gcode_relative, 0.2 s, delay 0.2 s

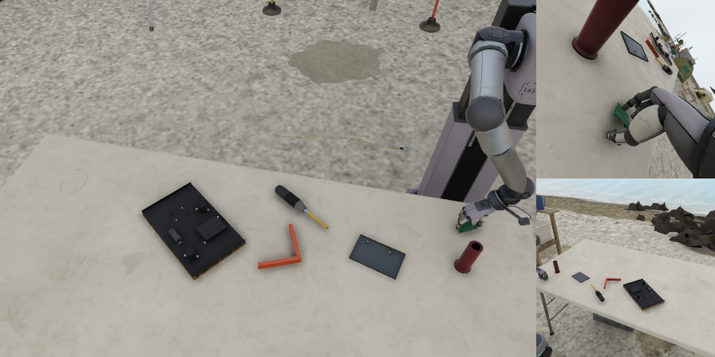R 404 -109 13, 0 -2 -100, 27 -96 2, 28, tips 13 12 105, 13 67 106, 6 37 62, -8 34 55. Base. Camera 1270 -554 1125, -64 -15 -76, -21 98 -1

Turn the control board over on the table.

G91 G1 X0.0 Y0.0 Z0.0 A0.0 B0.0 C0.0 S14.1
M100 (thumb) 0.2 2.9 -0.1
M100 (index) 0.0 -2.4 -0.2
M100 (middle) 0.0 -0.1 -3.5
M100 (ring) 0.0 -0.1 -2.8
